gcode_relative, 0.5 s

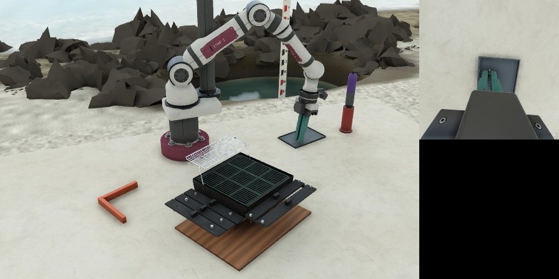R 90 397 21, 5 -17 -98, -97 -26 0, 6. Camera 1349 -300 773, -85 24 -47, 29 96 -3

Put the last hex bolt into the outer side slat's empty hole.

G91 G1 X16.3 Y-22.2 Z29.4 A-8.3 B6.1 C29.3 S3.4
